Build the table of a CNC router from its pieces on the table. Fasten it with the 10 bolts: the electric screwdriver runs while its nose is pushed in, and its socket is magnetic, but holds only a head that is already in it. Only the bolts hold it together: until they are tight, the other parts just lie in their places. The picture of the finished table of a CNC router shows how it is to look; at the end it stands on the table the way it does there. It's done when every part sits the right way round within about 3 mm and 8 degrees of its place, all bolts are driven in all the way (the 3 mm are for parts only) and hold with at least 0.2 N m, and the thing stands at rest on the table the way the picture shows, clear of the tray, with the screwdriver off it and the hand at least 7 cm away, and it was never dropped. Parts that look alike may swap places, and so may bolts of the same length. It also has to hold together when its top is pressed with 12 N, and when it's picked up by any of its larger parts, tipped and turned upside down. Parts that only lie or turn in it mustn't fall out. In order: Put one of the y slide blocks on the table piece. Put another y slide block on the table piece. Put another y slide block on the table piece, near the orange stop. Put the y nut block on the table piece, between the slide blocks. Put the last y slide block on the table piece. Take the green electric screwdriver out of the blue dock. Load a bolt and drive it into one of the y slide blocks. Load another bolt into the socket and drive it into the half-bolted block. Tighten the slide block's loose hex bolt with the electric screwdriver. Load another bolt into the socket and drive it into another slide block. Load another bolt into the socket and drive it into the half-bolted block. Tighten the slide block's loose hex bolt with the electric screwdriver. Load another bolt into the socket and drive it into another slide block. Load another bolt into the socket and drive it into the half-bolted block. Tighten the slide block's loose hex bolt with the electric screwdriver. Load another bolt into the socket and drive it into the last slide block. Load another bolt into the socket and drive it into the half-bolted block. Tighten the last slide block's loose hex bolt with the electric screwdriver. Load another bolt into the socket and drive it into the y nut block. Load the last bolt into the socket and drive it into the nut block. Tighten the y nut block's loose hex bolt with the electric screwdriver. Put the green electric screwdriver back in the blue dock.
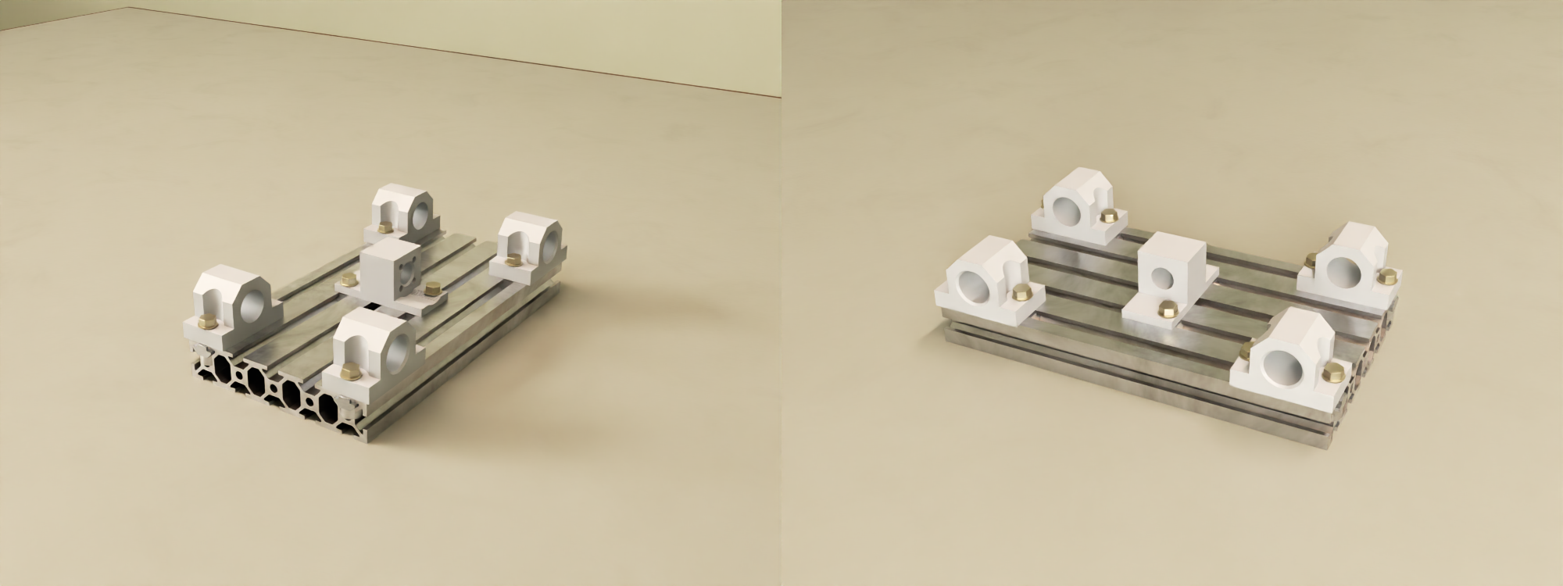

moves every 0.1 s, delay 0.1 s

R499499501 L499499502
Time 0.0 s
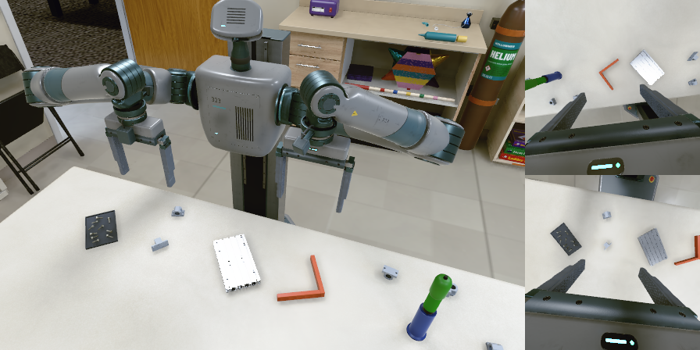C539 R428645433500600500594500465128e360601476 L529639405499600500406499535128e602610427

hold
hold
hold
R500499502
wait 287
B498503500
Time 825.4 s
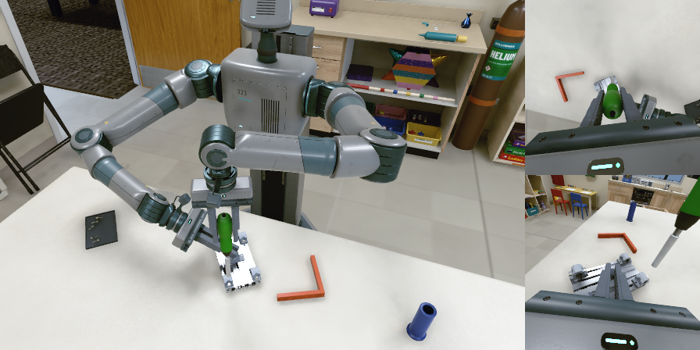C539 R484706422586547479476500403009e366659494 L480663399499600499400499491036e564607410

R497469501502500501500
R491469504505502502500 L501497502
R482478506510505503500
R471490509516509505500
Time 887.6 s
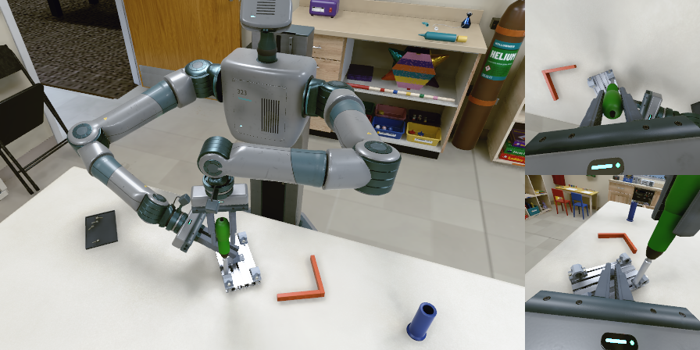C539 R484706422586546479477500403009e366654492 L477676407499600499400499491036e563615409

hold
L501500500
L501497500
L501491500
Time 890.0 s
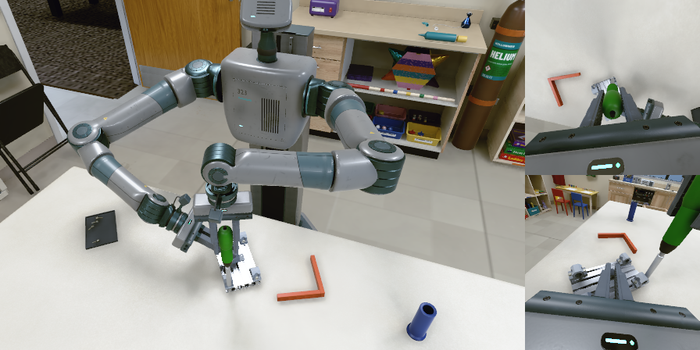C539 R484706422586546479477500403009e366654492 L480676399499600499400499491036e565615409

hold
hold
hold
hold
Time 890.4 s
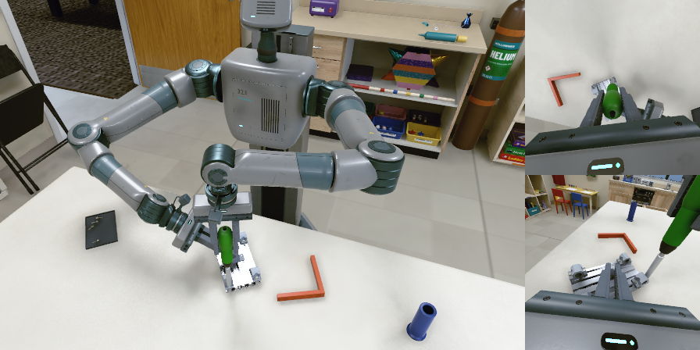C539 R484706422586546479477500403009e366654492 L480676399499600499400499491036e565615409

hold
L501503501
hold
hold
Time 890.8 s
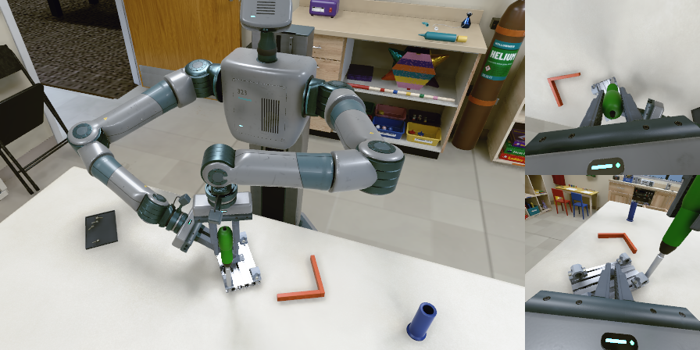C539 R484706422586546479477500403009e366654492 L480676399499600499400499491036e565615409

hold
hold
hold
hold
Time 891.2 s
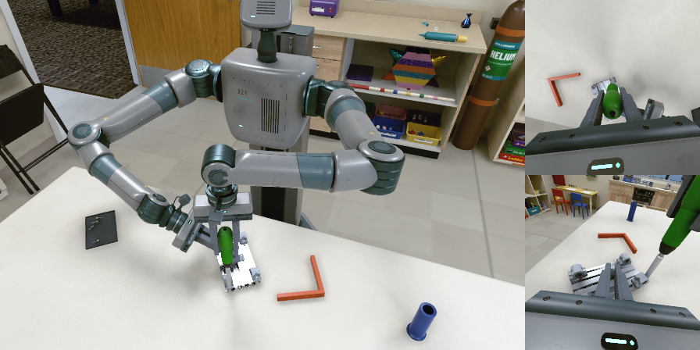C539 R484706422586546479477500403009e366654492 L480676399499600499400499491036e565615409

hold
L501503501
hold
hold
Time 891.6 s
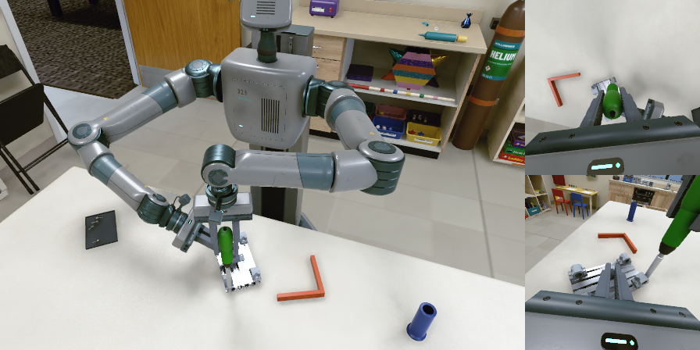C539 R484706422586546479477500403009e366654492 L480676399499600499400499491036e565615409

hold
hold
hold
L501503500
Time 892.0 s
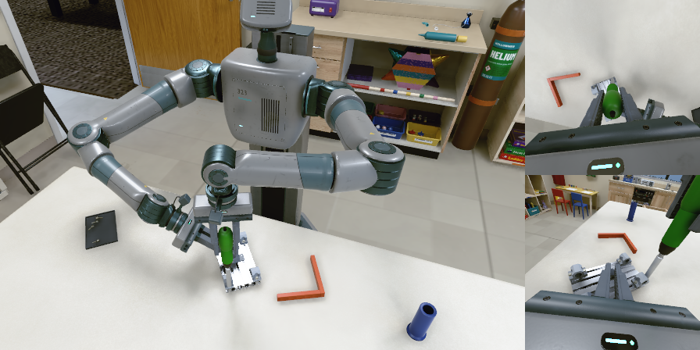C539 R484706422586546479477500403009e366654492 L480676399499600499400499491036e565616409

hold
hold
hold
hold
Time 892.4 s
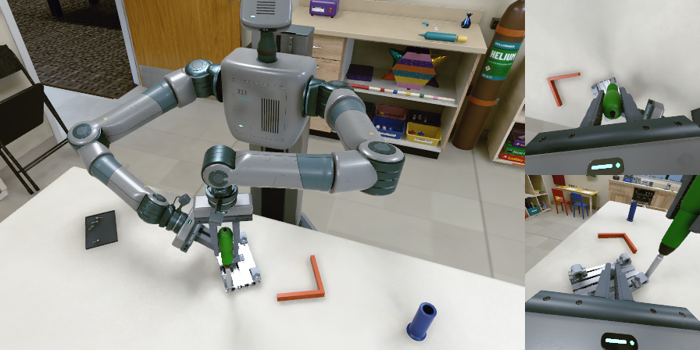C539 R484706422586546479477500403009e366654492 L480676399499600499400499491036e565616409

hold
hold
hold
hold
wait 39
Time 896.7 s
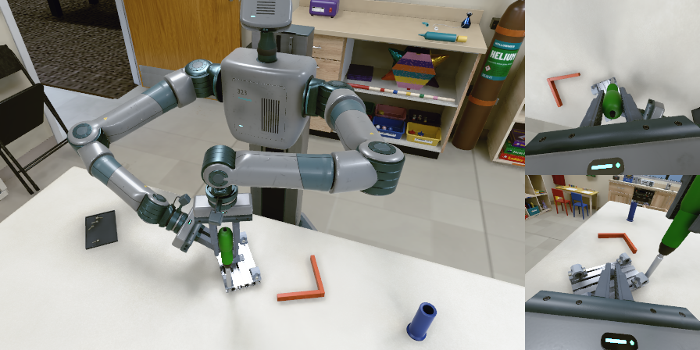C539 R484706422586546479477500403009e366654492 L480676399499600499400499491036e565616409

hold
hold
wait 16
L501500500
L501497500
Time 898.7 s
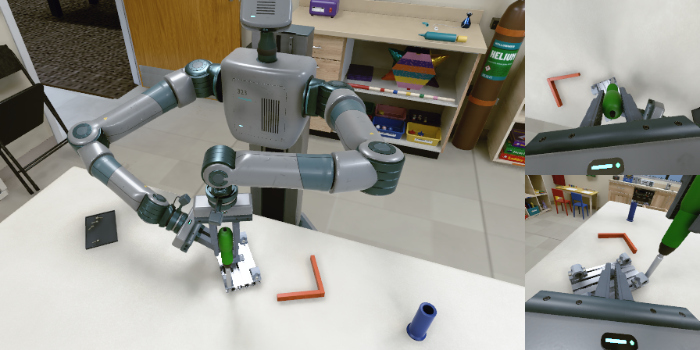C539 R484706422586546479477500403009e366654492 L480676399499600500400499491036e565616409

L501491500
L501485501
L501473501
L501463501
